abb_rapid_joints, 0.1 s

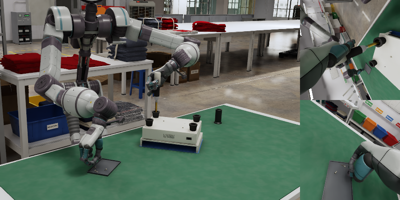R joints 68 19 -41 60 4 -88 90, 909 -294 31, 7 3 -100, 39 -92 0, 0, tips 24 50 133, 28 65 135, 9 55 85. L joints 80 60 -69 108 123 -47 -141, 681 126 269, 66 -59 -46, 72 66 20, 0, tips 85 -118 98, 31 -51 100, 7 -52 90. Torso joints 500. Base. Camera 2296 -789 715, -84 47 -26, 48 88 3
T_ROB_R: MoveAbsJ [68.3,19.1,-41.1,59.8,4.0,-88.1,90.4], vmax, fine, tool0;
T_ROB_R: g_MoveTo 0.0;
T_ROB_R: Set_thumb [23.9,50.1,133.1];
T_ROB_R: Set_index [27.7,65.3,135.4];
T_ROB_R: Set_middle [9.0,54.8,85.2];
T_ROB_L: MoveAbsJ [80.4,60.5,-68.8,108.5,123.3,-46.8,-141.4], vmax, fine, tool0;
T_ROB_L: g_MoveTo 0.0;
T_ROB_L: Set_thumb [84.5,-117.8,97.7];
T_ROB_L: Set_index [31.0,-51.1,99.7];
T_ROB_L: Set_middle [6.9,-51.7,90.0];
Set_torso [499.7];
Set_base [0.0,0.0,0.0];

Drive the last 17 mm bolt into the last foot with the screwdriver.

T_ROB_R: MoveAbsJ [68.2,19.1,-41.1,59.9,4.0,-88.1,90.4], vmax, fine, tool0;
T_ROB_R: g_MoveTo 0.6;
T_ROB_R: Set_thumb [24.8,51.5,132.6];
T_ROB_R: Set_index [27.8,63.4,134.2];
T_ROB_R: Set_middle [8.9,54.4,85.5];
T_ROB_L: MoveAbsJ [80.5,60.4,-68.9,108.4,123.1,-47.0,-141.1], vmax, fine, tool0;
T_ROB_L: Set_thumb [82.9,-118.3,98.4];
T_ROB_L: Set_index [31.5,-51.1,93.1];
T_ROB_L: Set_middle [7.6,-53.0,83.5];
Set_base [0.0,-0.1,0.0];
